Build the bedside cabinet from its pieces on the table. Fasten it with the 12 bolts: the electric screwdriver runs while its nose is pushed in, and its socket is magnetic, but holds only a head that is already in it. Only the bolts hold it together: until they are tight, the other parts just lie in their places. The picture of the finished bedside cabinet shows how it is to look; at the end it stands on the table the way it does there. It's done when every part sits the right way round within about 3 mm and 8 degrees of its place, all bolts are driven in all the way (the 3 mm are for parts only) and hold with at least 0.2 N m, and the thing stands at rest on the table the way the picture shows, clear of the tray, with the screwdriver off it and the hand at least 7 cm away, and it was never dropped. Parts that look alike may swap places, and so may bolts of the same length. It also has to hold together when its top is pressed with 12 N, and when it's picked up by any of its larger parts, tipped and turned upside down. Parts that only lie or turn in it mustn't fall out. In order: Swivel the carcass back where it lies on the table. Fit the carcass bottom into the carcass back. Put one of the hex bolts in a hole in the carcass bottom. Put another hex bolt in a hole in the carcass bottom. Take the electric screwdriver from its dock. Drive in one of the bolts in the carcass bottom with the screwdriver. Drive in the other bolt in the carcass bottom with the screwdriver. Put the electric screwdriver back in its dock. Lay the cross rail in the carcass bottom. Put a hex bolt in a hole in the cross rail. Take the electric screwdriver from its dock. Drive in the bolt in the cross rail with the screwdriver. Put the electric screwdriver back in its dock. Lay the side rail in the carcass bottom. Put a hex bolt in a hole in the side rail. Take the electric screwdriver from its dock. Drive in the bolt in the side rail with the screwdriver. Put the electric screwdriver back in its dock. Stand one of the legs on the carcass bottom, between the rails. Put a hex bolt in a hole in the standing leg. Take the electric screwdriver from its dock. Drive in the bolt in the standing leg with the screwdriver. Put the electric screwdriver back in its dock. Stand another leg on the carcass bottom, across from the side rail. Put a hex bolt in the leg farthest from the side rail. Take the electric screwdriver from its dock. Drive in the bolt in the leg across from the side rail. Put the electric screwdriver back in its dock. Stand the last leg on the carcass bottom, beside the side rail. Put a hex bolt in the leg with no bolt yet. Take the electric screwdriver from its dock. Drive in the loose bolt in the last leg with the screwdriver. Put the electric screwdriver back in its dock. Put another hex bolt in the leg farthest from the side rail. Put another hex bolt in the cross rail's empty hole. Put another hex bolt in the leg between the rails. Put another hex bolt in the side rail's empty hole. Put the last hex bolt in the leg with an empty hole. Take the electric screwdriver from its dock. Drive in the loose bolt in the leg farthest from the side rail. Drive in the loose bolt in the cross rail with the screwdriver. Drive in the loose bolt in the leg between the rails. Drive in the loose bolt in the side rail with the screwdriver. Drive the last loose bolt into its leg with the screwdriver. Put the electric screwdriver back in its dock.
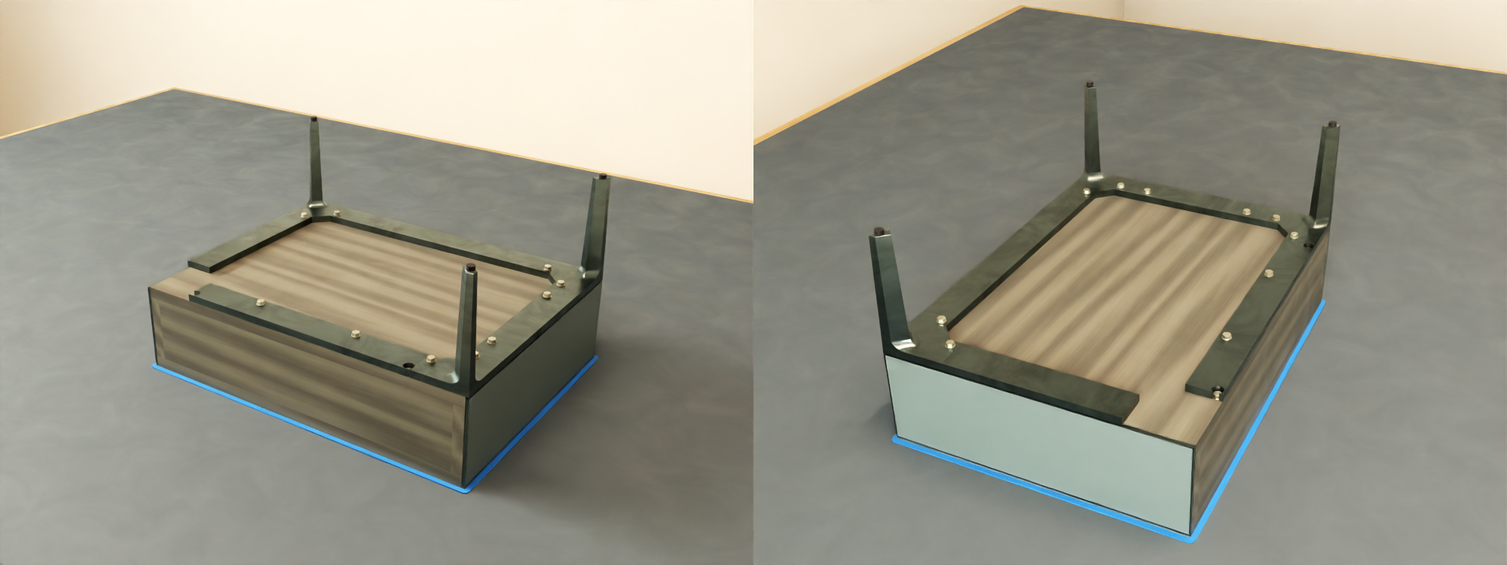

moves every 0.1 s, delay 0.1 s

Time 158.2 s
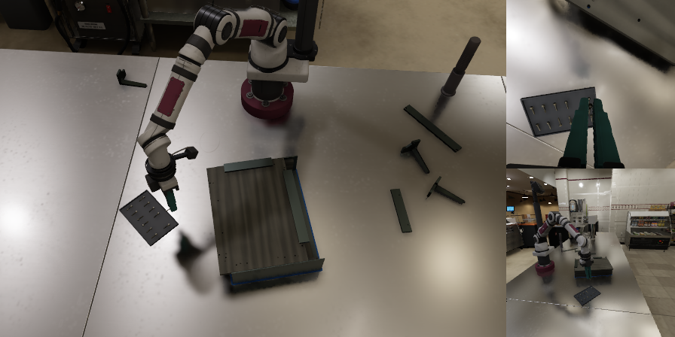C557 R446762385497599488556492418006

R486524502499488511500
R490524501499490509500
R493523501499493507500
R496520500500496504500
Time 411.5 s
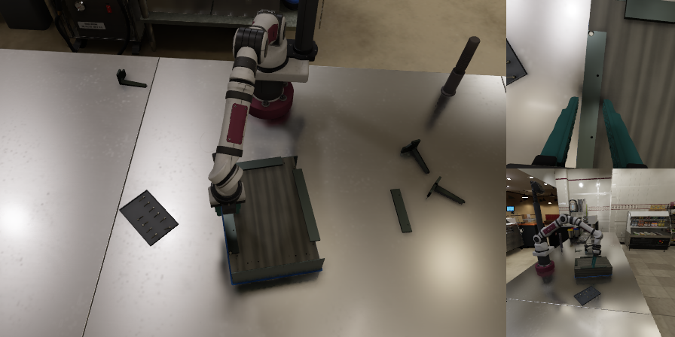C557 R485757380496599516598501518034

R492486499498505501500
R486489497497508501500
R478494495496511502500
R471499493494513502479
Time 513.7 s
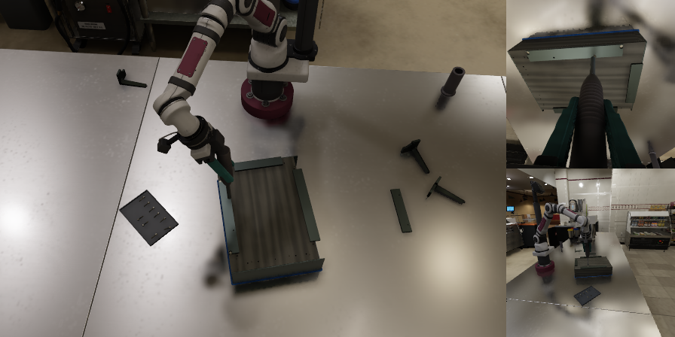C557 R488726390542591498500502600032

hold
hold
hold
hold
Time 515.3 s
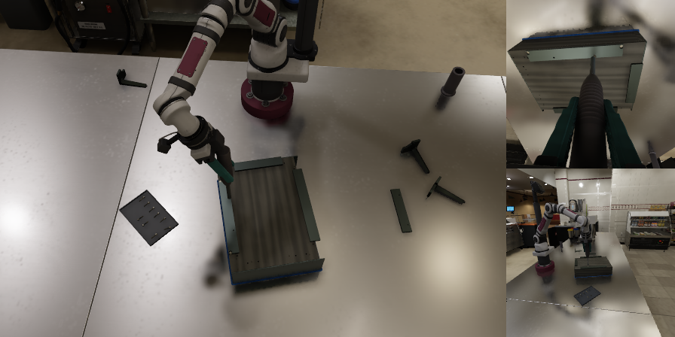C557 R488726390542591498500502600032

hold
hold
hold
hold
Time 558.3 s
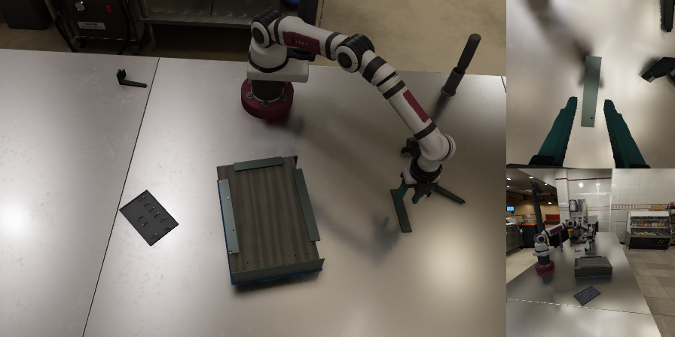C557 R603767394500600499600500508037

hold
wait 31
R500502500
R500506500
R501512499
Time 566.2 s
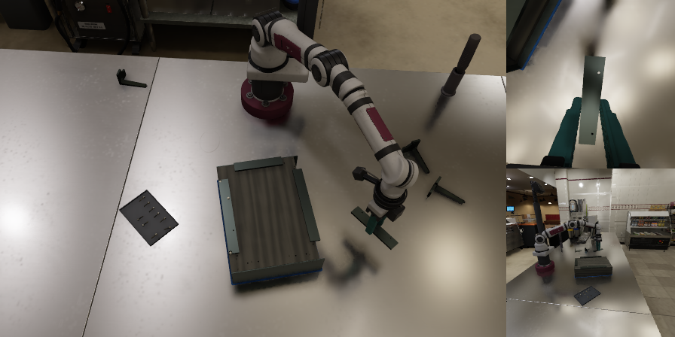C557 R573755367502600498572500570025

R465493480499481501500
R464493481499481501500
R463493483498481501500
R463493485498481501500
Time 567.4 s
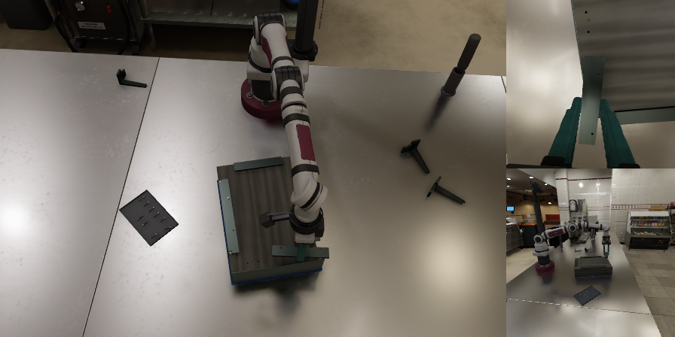C557 R527750350502600494501505600025

R474509496499487501500
R482510497499492501500
R490511498499495501500
R495509499
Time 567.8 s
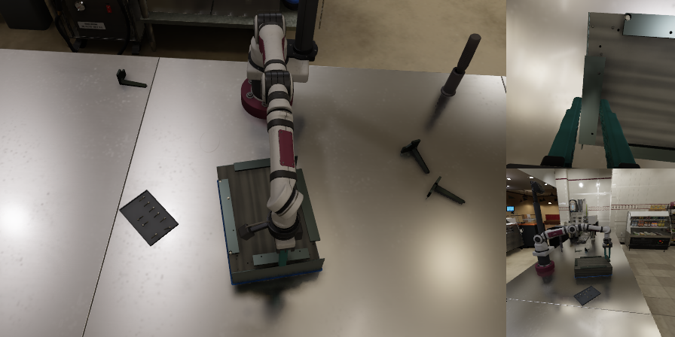C557 R517754348502600494485507599025

R499506500
R500503500
hold
hold
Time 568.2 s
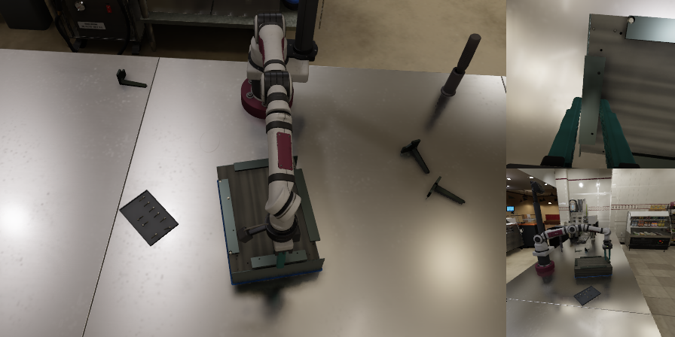C557 R517757348502600493484507598025

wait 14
R500501500
R500502500
R500504501
R499504500
R499503500
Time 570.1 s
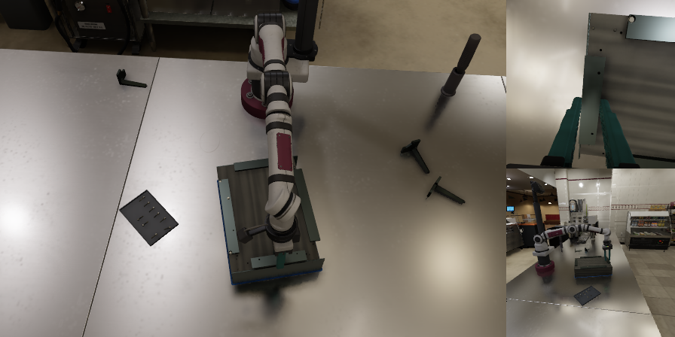C557 R517758348502600493483507598025

R499503500
R500502500
hold
R501501500
hold
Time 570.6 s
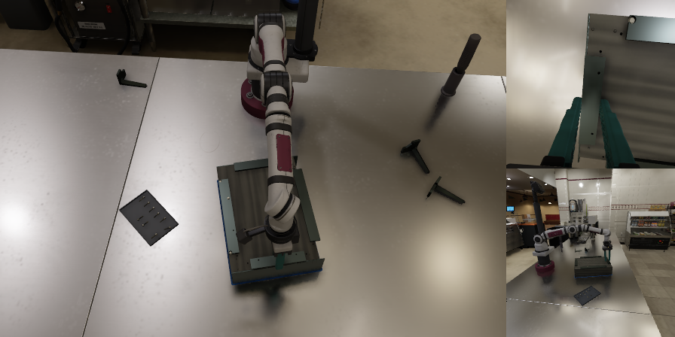C557 R516759348501600493483507598025

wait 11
R501501500500500499514
R501500500500500500509
R501499500
hold
hold
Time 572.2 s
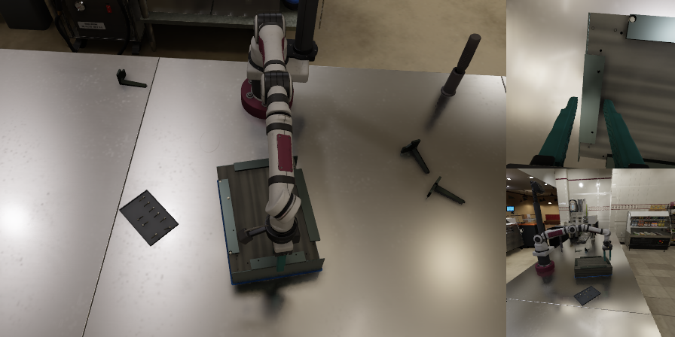C557 R517759348501600493483507598034

hold
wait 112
R500497501
R499494501
R498490503
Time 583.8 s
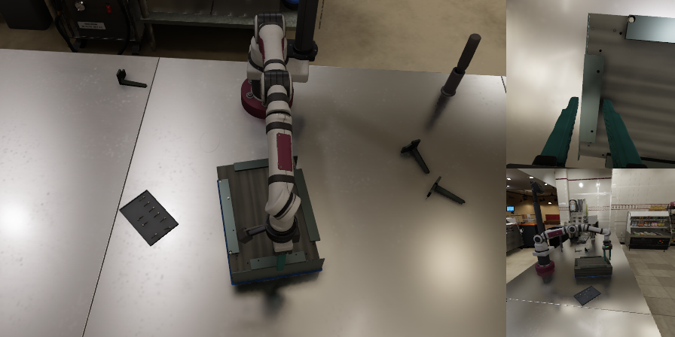C557 R517758348501600493483507598034

R498487506500501500500
R496484507500503500500
R491482506500506500500
R486484504500509500500
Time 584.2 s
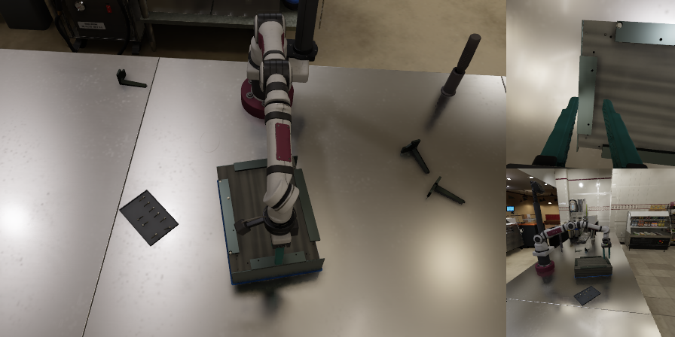C557 R514751351501600493488508599034

R482487503500513500500
R479492503500516500500
R477494503499518500500
R476496503499519500500
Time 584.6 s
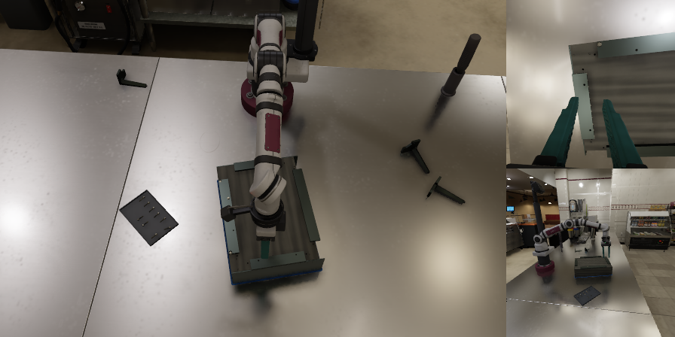C557 R506747352500600492510508599034

R475497504499519500500
R475498506500519500500
R476499507499519500500
R476500506499519500500
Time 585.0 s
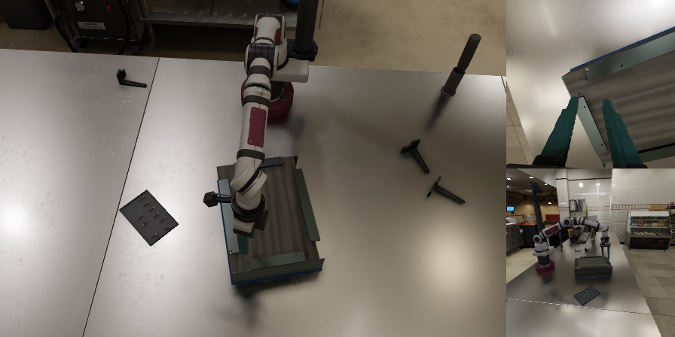C557 R495746354498600490537510592034

R476502505499519500500
R476503505499518499500
R475503506499518499479
R475503507499519500500
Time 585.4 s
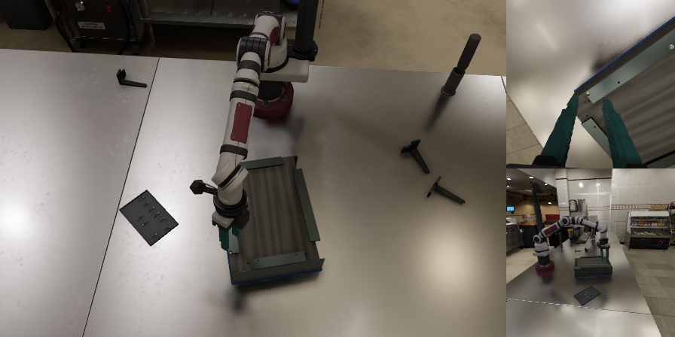C557 R486747356497599489558510581034

R476503508499519500500
R477504509499519499500
R478504510498519499500
R479505510498518500500
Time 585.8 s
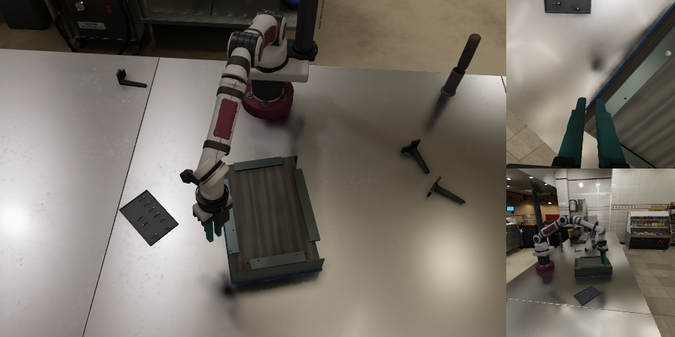C557 R476749359495599489578511562013

R479505510499518500500
R479505510499519499500
R479505511498519499500
R479505511498519499500
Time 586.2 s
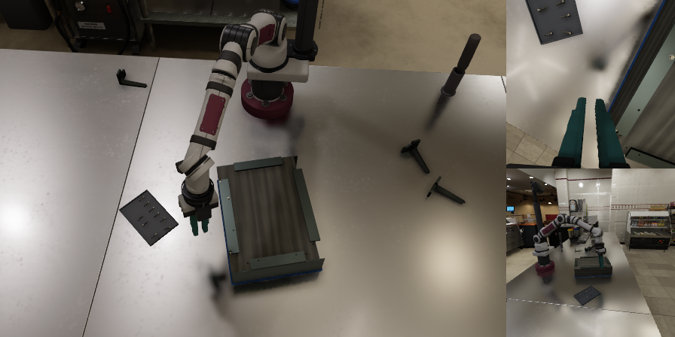C557 R466751364493599487593511535013

R479506511498519499500
R480507512498518499500
R481508512498518500500
R482509513498519499500
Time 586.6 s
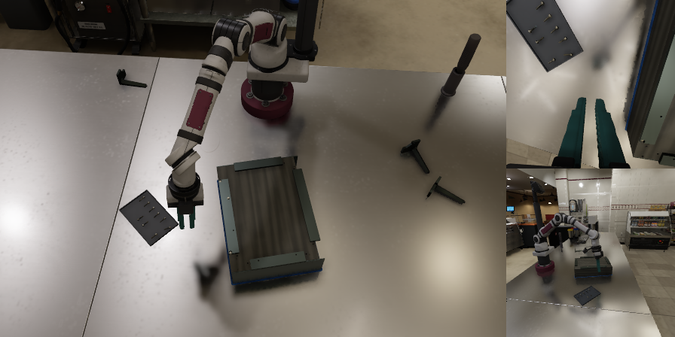C557 R458754369491599486599510509013

R482509514498519499500
R482509514498518499500
R482510514498518499500
R482511515498519499500
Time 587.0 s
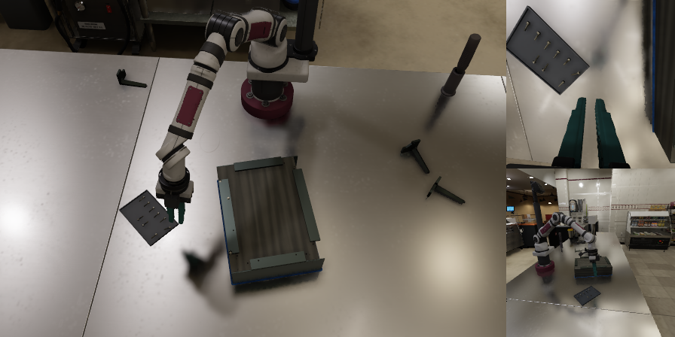C557 R451757374489598486598509485013

R483512515498519499500
R483512515498518499500
R484513515497518499500
R484514515497519499500
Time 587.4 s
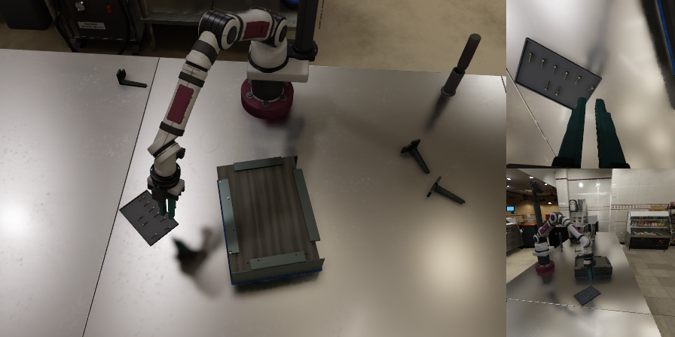C557 R444762381487598486591506459013

R484515515497519499500
R486515515498517499500
R488515514498514499500
R491513511499511499500
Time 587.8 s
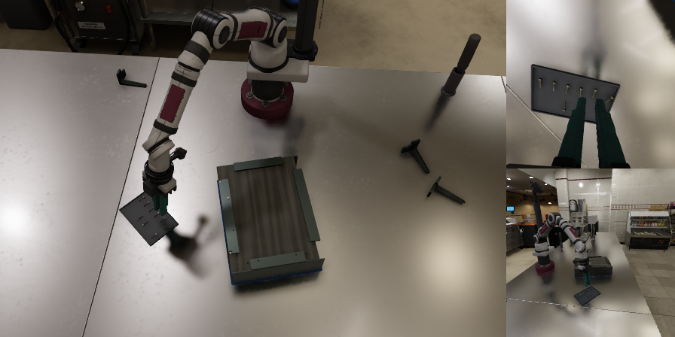C557 R437770388485598485576501435013

R495508507499507499500
R497504503499504500500
R499501501
hold
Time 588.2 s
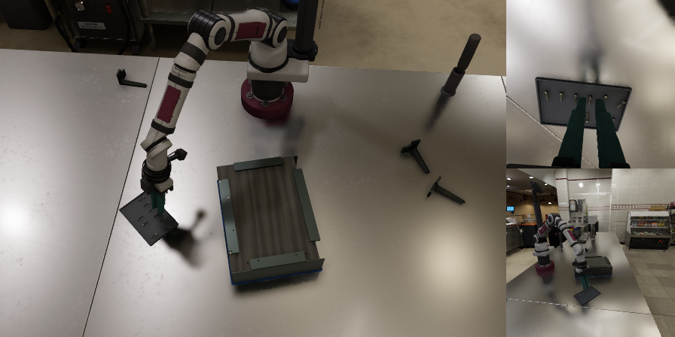C557 R436772389485598485571500429013

hold
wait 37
R500502500
R500505500
R500509500500499500500
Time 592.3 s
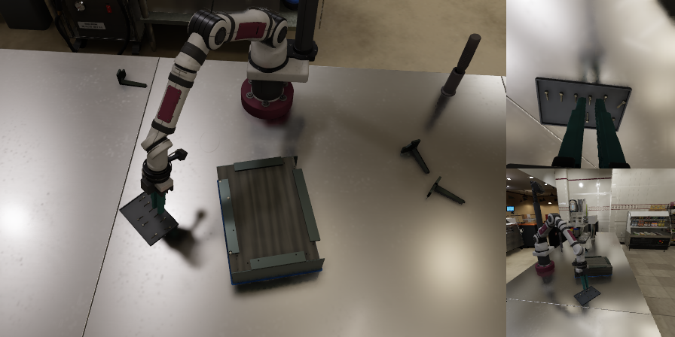C557 R436772389485598485571500429013

R501513500
R501513500500499500500
R501508500
R500504500
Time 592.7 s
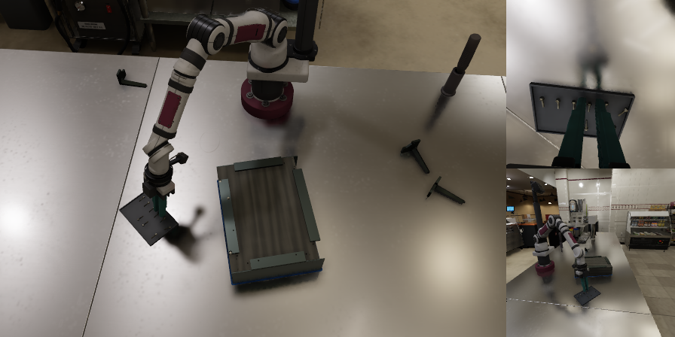C557 R436777389485598485572500430013

hold
hold
R500501500500500500487
hold
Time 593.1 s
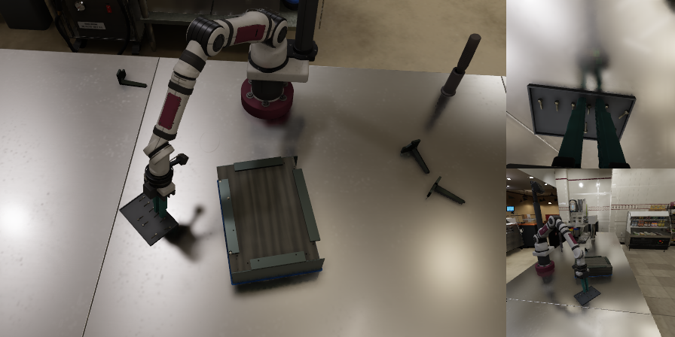C557 R436778389485598485572500430013

hold
hold
hold
hold
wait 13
